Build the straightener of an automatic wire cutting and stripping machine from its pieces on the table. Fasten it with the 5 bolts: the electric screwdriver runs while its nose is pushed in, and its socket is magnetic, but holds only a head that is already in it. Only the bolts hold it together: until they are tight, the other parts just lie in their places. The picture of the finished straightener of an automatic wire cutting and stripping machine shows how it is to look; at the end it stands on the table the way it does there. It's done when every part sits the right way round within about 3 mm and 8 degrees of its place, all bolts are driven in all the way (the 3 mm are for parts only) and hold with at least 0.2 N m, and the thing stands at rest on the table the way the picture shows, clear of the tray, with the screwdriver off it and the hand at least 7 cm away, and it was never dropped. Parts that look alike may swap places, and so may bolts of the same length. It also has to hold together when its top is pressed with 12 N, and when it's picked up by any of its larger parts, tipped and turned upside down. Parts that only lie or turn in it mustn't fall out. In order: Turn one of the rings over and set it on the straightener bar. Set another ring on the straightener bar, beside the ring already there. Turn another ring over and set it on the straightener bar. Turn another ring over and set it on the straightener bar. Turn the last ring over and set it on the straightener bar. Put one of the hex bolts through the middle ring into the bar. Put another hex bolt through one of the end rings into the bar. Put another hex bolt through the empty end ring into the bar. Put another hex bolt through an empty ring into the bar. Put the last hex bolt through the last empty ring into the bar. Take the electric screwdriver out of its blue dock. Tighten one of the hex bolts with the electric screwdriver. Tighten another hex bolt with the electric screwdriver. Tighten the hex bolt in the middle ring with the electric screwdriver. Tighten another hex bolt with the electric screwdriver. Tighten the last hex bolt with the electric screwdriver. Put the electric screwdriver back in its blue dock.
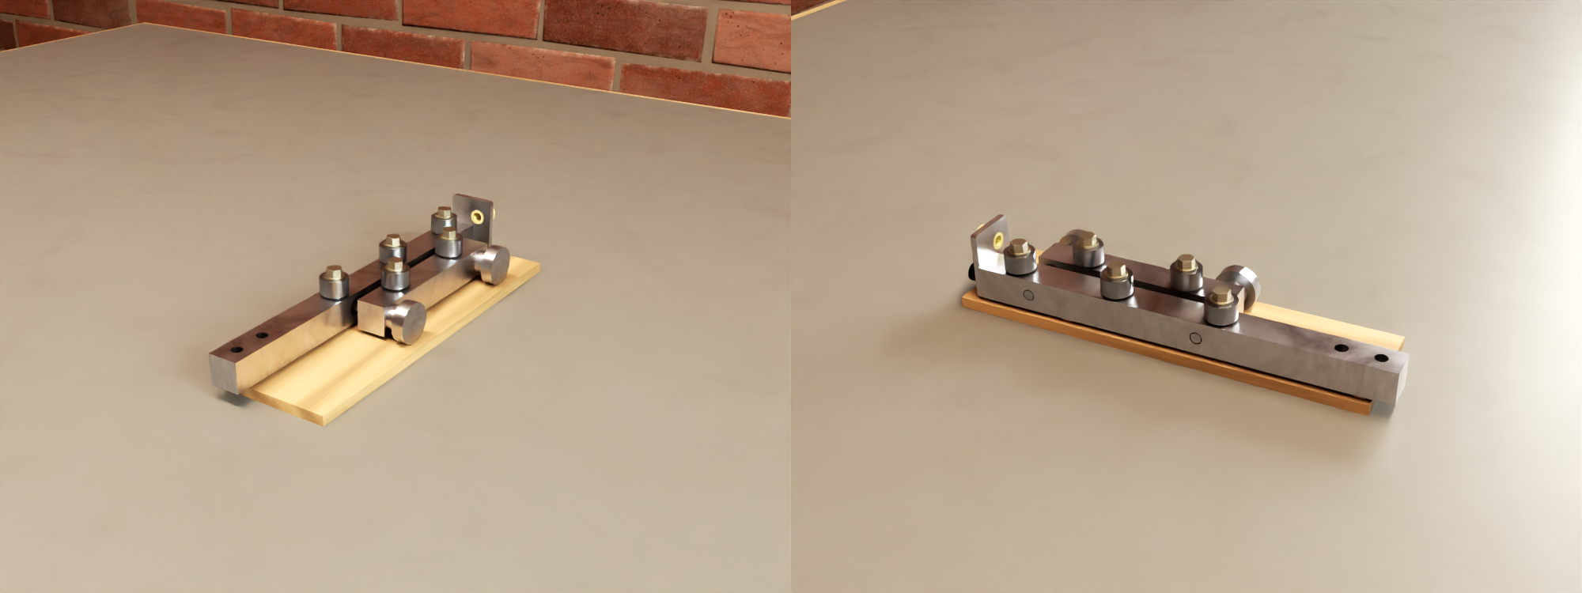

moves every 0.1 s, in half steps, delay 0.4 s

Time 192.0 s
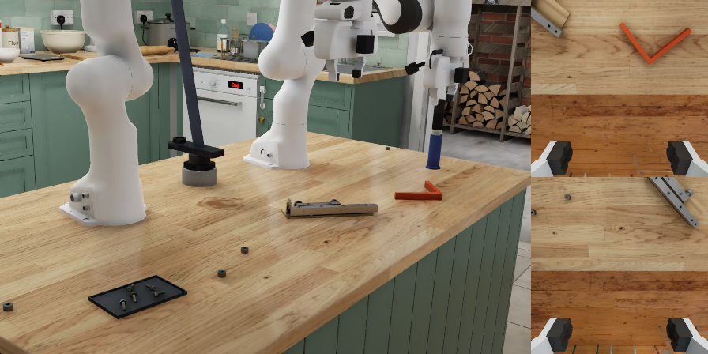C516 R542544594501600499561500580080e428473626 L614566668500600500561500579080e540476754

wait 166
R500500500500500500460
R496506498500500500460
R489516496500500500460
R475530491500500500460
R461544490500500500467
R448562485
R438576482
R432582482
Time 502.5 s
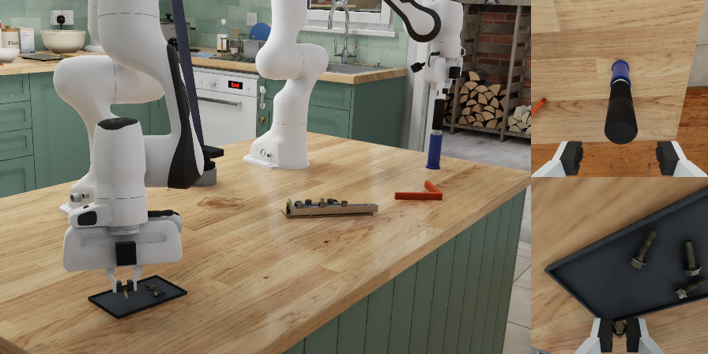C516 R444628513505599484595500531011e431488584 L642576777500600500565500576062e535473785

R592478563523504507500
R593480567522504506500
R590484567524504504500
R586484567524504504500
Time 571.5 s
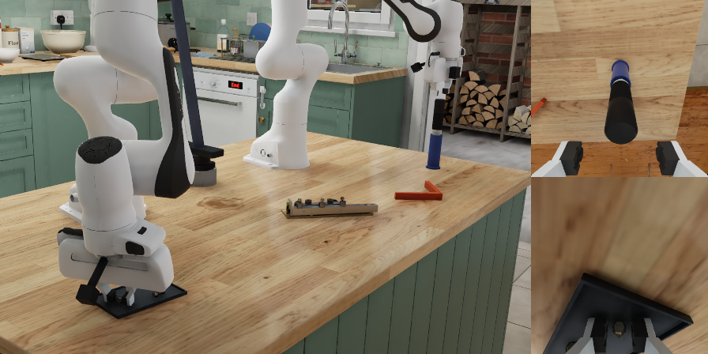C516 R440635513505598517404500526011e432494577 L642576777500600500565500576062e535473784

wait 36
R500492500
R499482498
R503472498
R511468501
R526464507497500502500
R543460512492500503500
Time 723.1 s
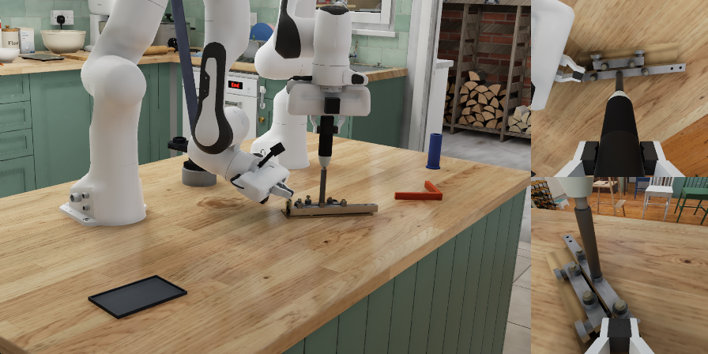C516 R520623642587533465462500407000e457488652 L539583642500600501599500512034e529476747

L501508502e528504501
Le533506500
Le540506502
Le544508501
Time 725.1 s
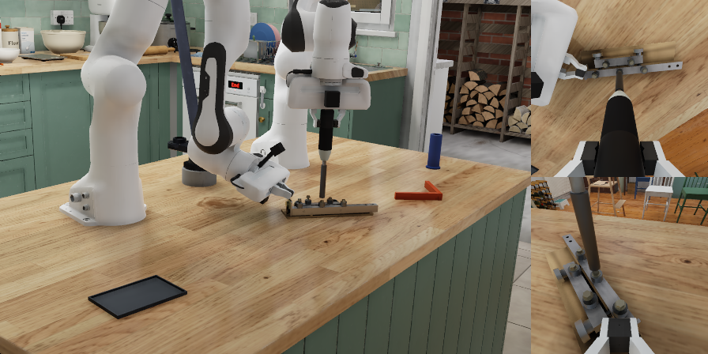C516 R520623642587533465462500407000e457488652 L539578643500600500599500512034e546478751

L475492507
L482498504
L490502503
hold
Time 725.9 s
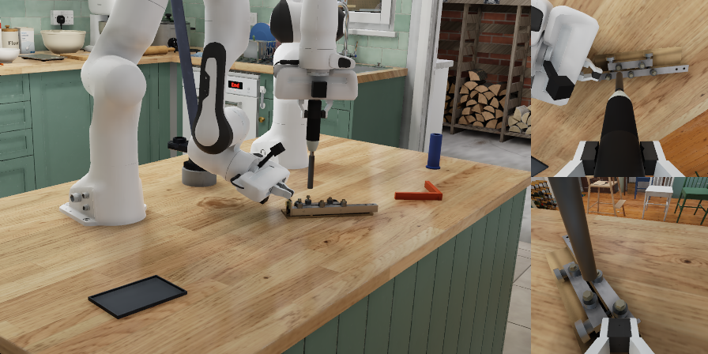C516 R520623642587533465462500407000e457488652 L531574645500600500599500512034e543476754

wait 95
L500498500500502500500
L498498501500504500500
L498500504500510500500
L498504507500518500500
L498506507500524500500
L497508505500528500500
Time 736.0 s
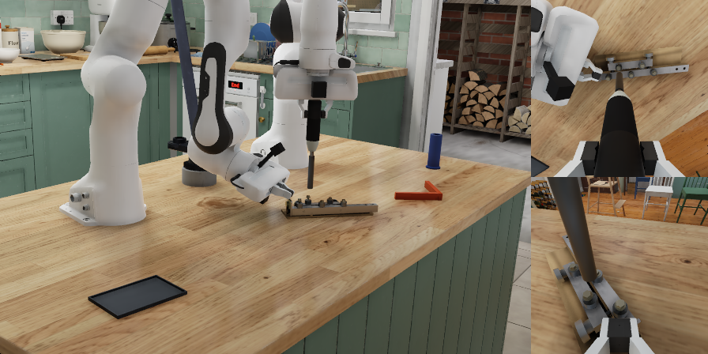C516 R520623642587533465462500407000e457488652 L531574645500600500599500511034e544476754

L498510504500528500500
L498510504500524500500
L498508501500516500500
L500506500500508500500
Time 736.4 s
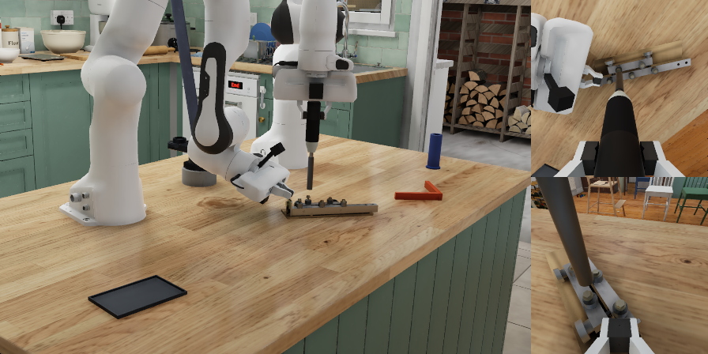C516 R520623642587533465462500407000e457488652 L531575646500600500600500497034e546477755

L500506500
L500506500500502500500
L500506500
L502504499
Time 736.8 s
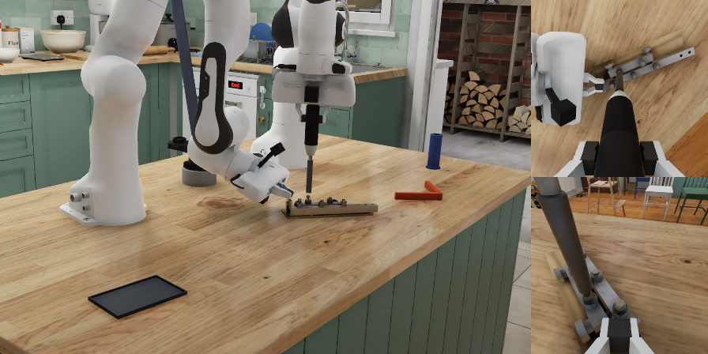C516 R520623642587533465462500407000e457488652 L530578646500600500598500481034e549478754

L500504500
hold
hold
L502502499500500500500
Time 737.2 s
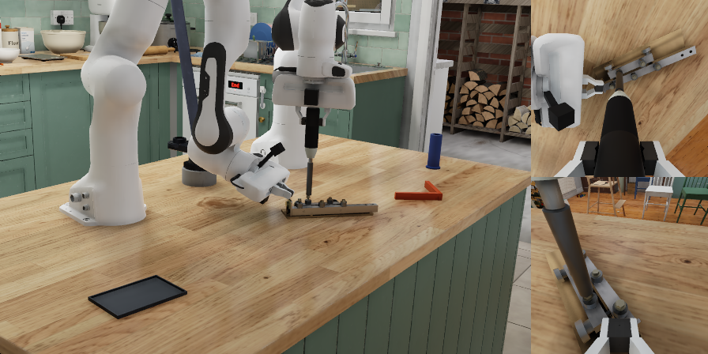C516 R520623642587533465462500407000e457488652 L530579646500600500598500480034e549478753

L502502496
hold
L502502499
L502504499
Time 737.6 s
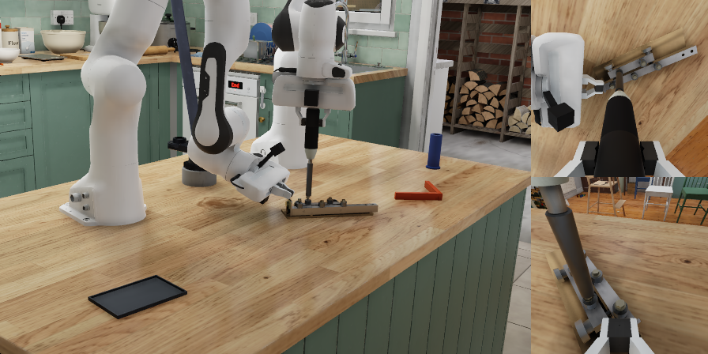C516 R520623642587533465462500407000e457488652 L530579646500600500598500480034e549478753

L500508500
L500510500
hold
hold
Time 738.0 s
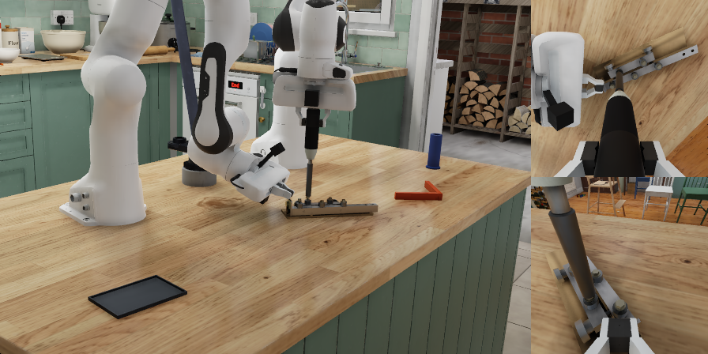C516 R520623642587533465462500407000e457488652 L530580646499600500598501480034e550479753

hold
L504502502
hold
L502502503
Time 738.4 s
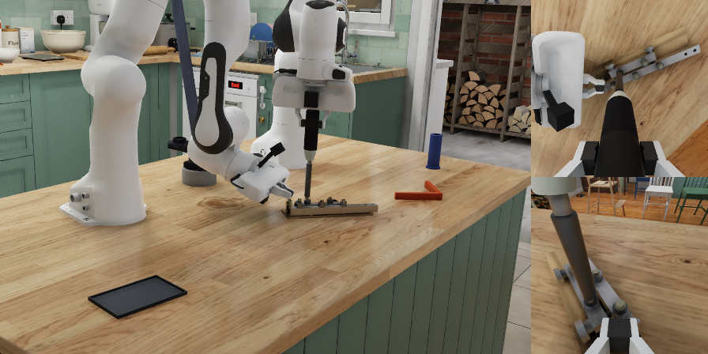C516 R520623642587533465462500407000e457488652 L530580646499600500598501480034e550479752

hold
hold
hold
hold
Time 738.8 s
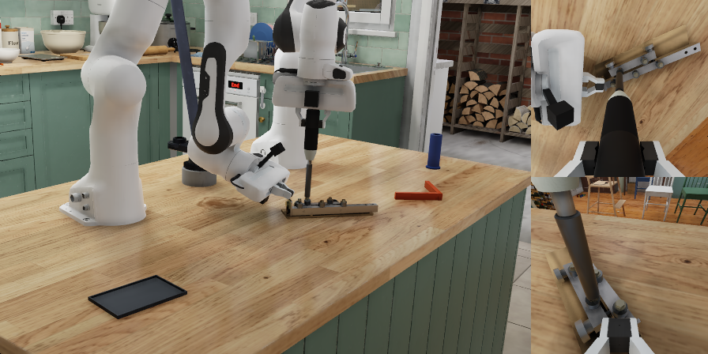C516 R520623642587533465462500407000e457488652 L530580646499600499598501480034e550479753

L501500502
L502498503
L502496503
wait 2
L499500498
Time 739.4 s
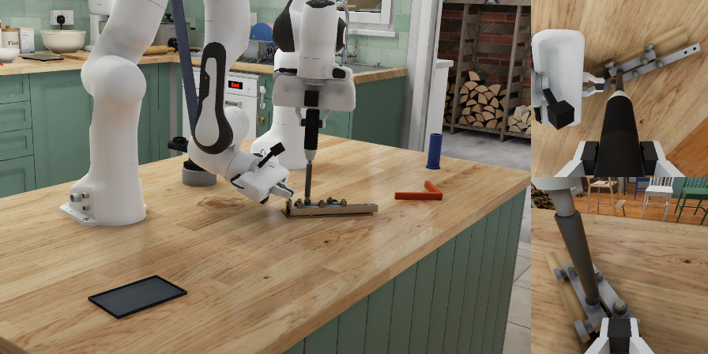C516 R520623642587533465462500407000e457488652 L530580646499600499598501480034e550479753

L500502500
L500504500
L501506502
L501508502
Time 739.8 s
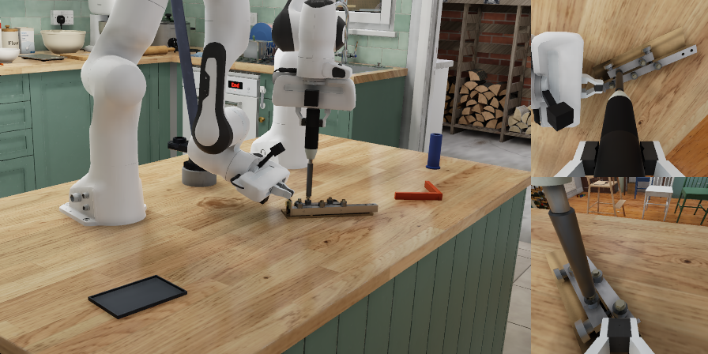C516 R520623642587533465462500407000e457488652 L530579646500600500598500480034e549478753

hold
hold
hold
hold
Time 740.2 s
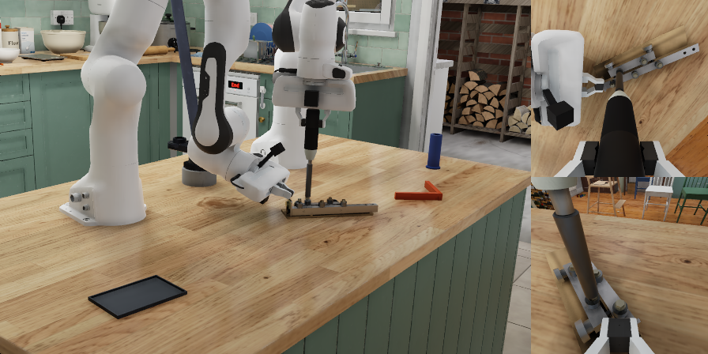C516 R520623642587533465462500407000e457488652 L530580646499600499598501480034e550479753

hold
L502498503
L502488503
L502480503
L499470498
L499472496
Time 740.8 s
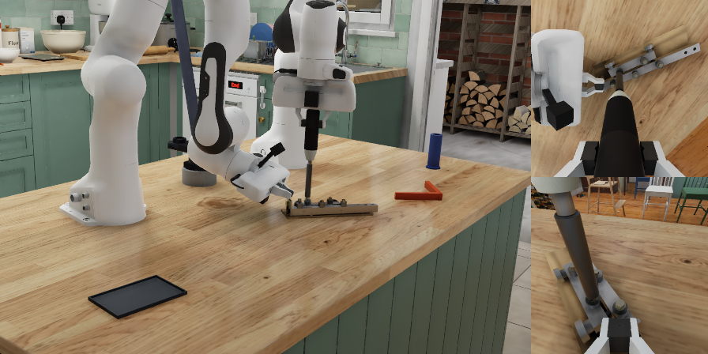C516 R520623642587533465462500407000e457488652 L530580646499600499598501480034e550479753

L498478494
L498488494
L497496492
hold
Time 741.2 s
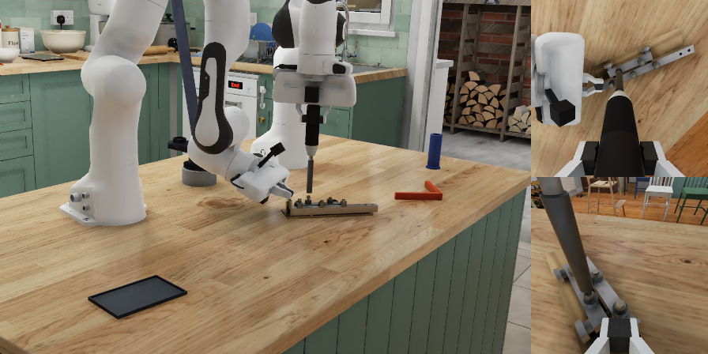C516 R520623642587533465462500407000e457488652 L531576646500600500598500480034e549478755

L500500497
hold
hold
hold
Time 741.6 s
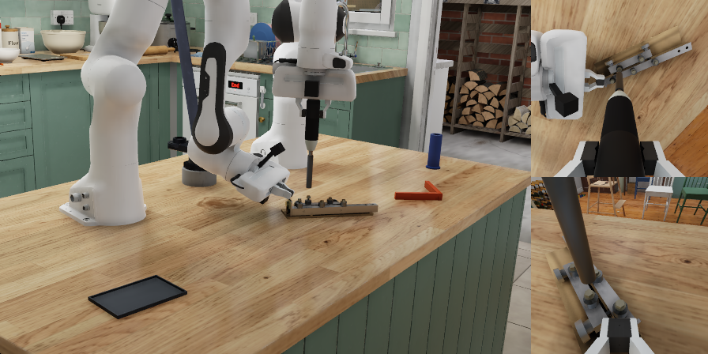C516 R520623642587533465462500407000e457488652 L530574645500600500598500480034e549478754

hold
hold
hold
hold
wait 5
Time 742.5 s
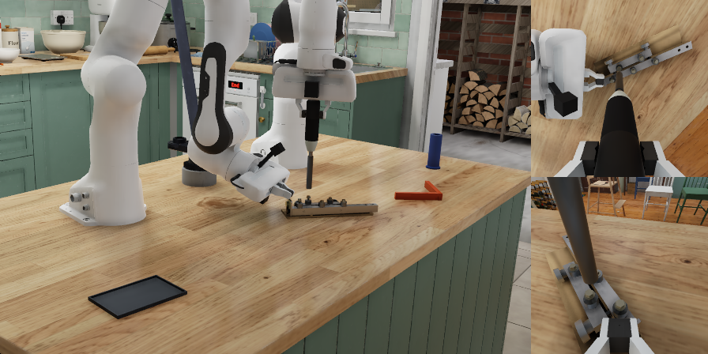C516 R520623642587533465462500407000e457488652 L530574644500600500598500480034e549478754

hold
hold
hold
hold
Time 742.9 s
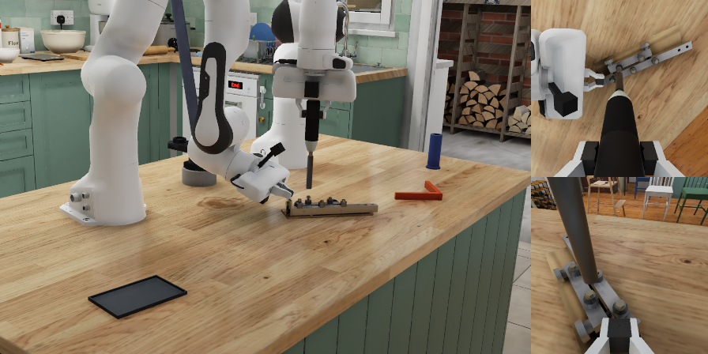C516 R520623642587533465462500407000e457488652 L530574644500600500598500480034e549478754

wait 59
L500502503
L501508507
L502514509
L502518506
L501516502
L498510501
L500506500
L500504500
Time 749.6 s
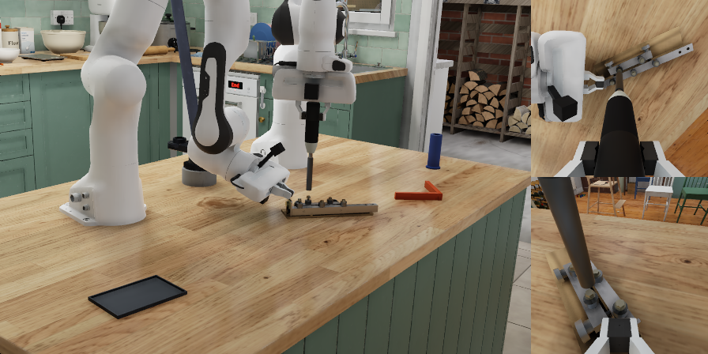C516 R520623642587533465462500407000e457488652 L530577646500600500598500480034e549478754

L500502500
L499502498
hold
hold
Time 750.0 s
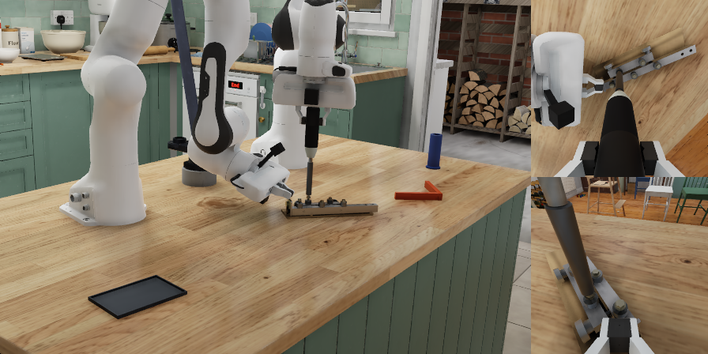C516 R520623642587533465462500407000e457488652 L531579646500600500598500480034e549478753

hold
L498500501
L498502501
L500504500
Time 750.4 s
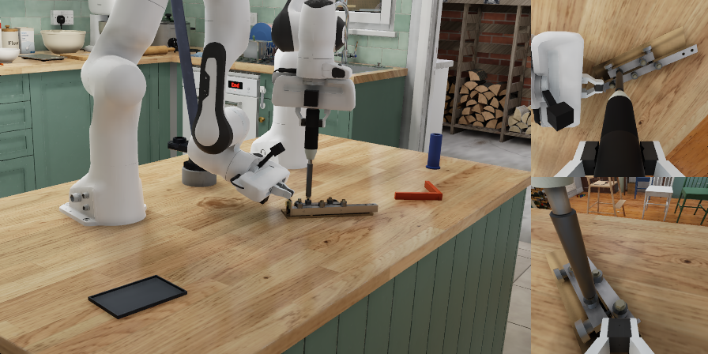C516 R520623642587533465462500407000e457488652 L530580646500600500598500480034e549478753

L500504500
L500504500
L500504500
hold
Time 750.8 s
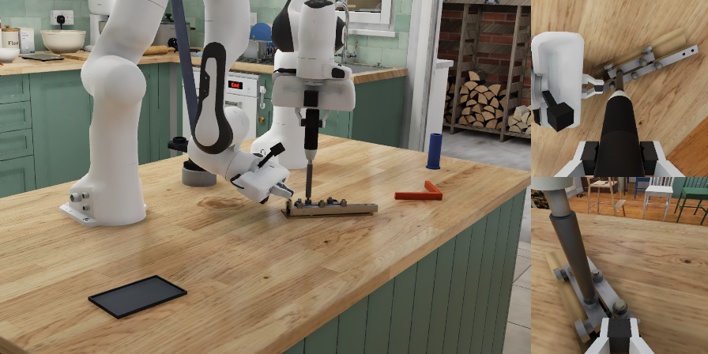C516 R520623642587533465462500407000e457488652 L530580646500600500598500480034e549478753

L500502500
L500500500
L500500500
hold
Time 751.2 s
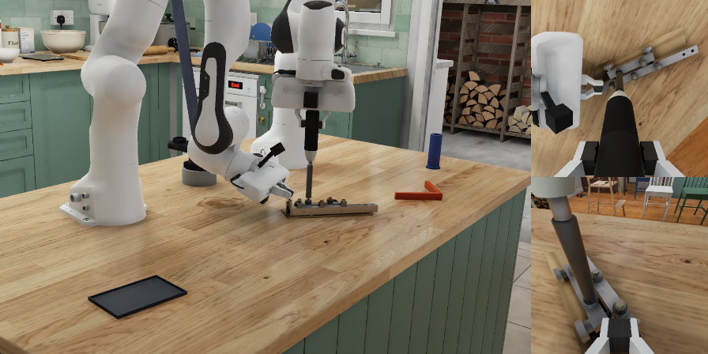C516 R520623642587533465462500407000e457488652 L530581646501600500598499480034e548478752

hold
hold
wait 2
L500498497
L502498496
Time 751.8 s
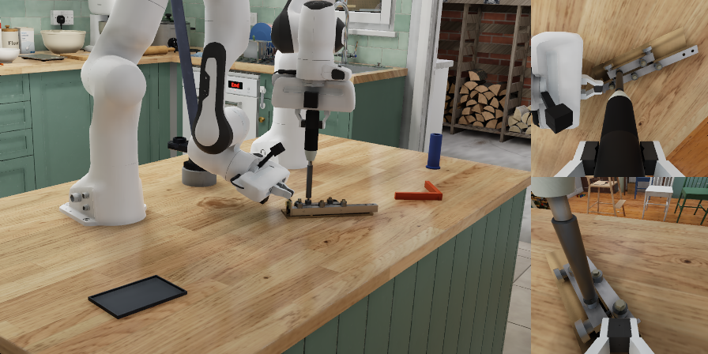C516 R520623642587533465462500407000e457488652 L530581646500600500598500480034e549478752

L504498499
L502498503
L497498502
L494498499
L496500495
hold
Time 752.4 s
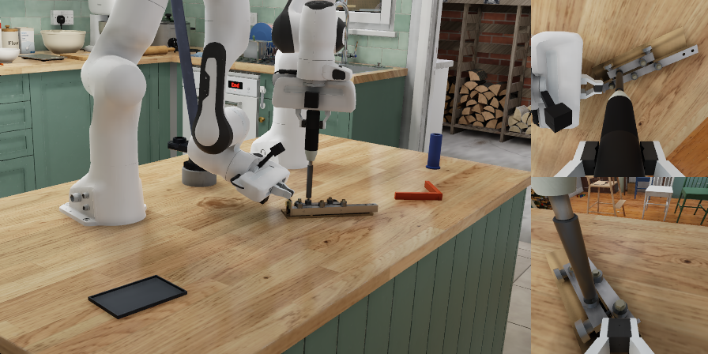C516 R520623642587533465462500407000e457488652 L531580646500600500598500480034e549479752

L502500499
L501500502
hold
hold
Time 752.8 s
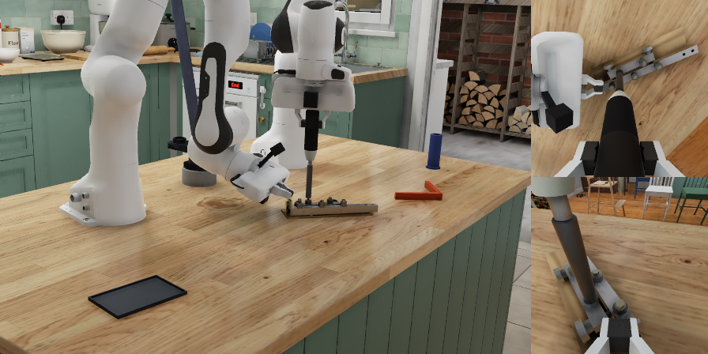C516 R520623642587533465462500407000e457488652 L530580646501600501598499480034e548479752

hold
hold
hold
L500502500
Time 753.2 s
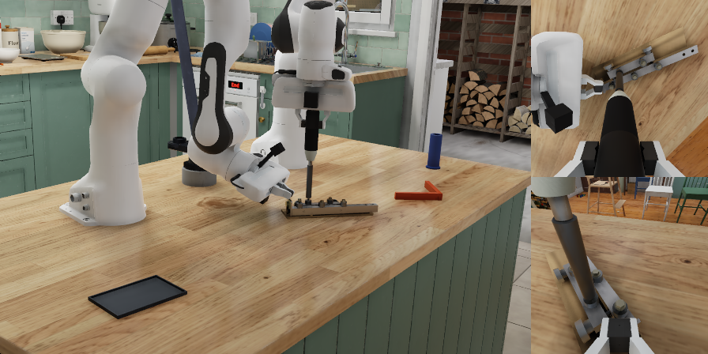C516 R520623642587533465462500407000e457488652 L530581646500600500598500480034e549478752

hold
L500504500
L501506502
L503508500
hold
L500506500
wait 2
L500508500
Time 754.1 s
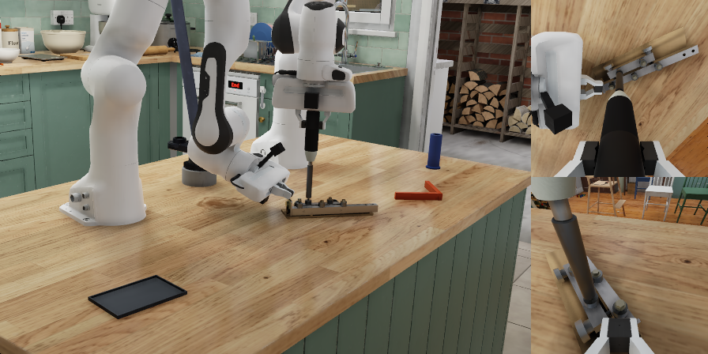C516 R520623642587533465462500407000e457488652 L531581646500600500598500480034e549479752

hold
hold
L500506500
hold
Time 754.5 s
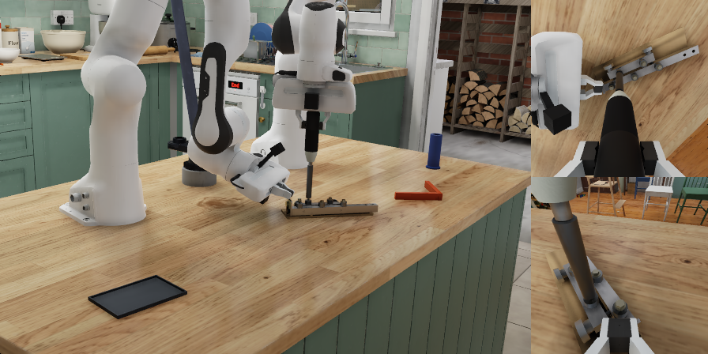C516 R520623642587533465462500407000e457488652 L531581646500600500598500480034e549479752

L500508500
hold
hold
L500506500
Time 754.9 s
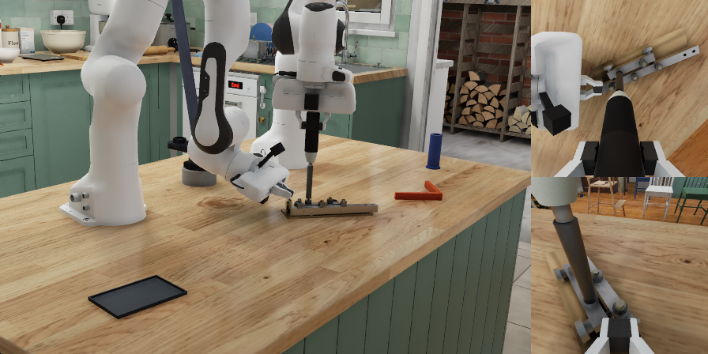C516 R520623642587533465462500407000e457488652 L530582646500600501598500480034e549479752

hold
L500508500
hold
hold
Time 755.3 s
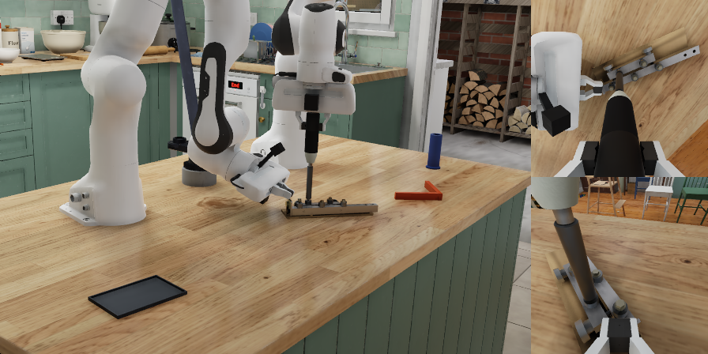C516 R520623642587533465462500407000e457488652 L530582646500600501598500480034e549479751

hold
L500508500
hold
hold
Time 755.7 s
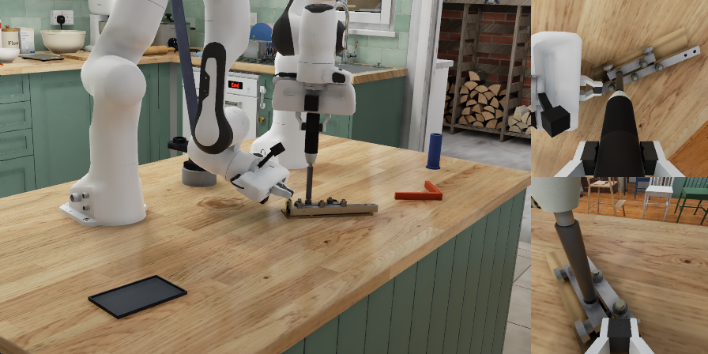C516 R520623642587533465462500407000e457488652 L531582646500600501598500481034e549479751

hold
hold
L500508500
hold
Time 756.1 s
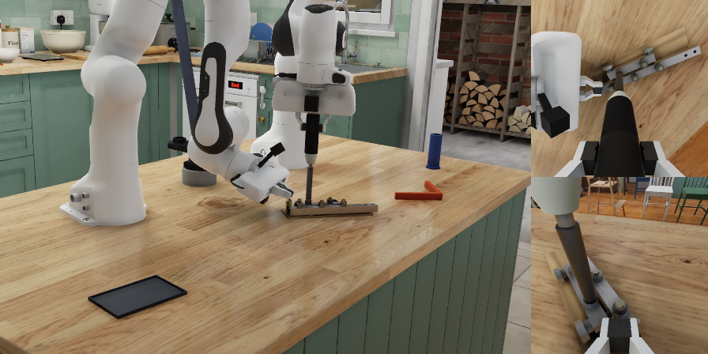C516 R520623642587533465462500407000e457488652 L531583646500600501598500481034e549479751

hold
L500508500
hold
hold
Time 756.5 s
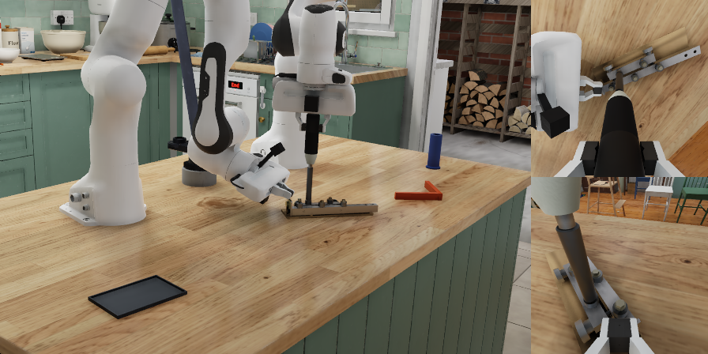C516 R520623642587533465462500407000e457488652 L531583646500600501598500480034e549479751

hold
L501508502
L501508502
hold
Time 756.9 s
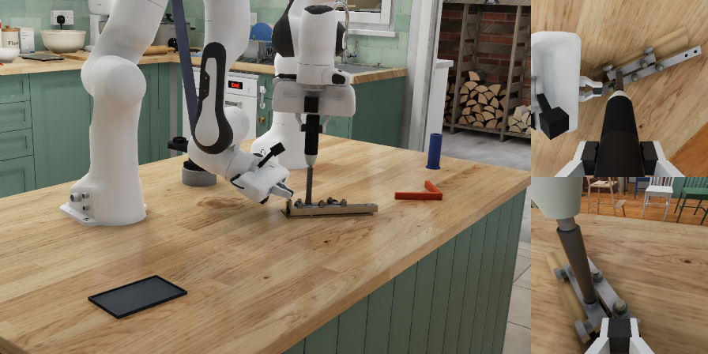C516 R520623642587533465462500407000e457488652 L531583646500600501598500481034e549479751

hold
hold
hold
hold
